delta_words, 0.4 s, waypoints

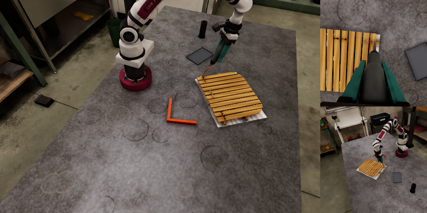R 279 592 755, -17 99 -4, -22 0 97, 35. Camera 745, 0 79 61, 100 0 0

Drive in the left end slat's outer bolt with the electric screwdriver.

R right 8 down 4 away 2 tipleft 3 close 10
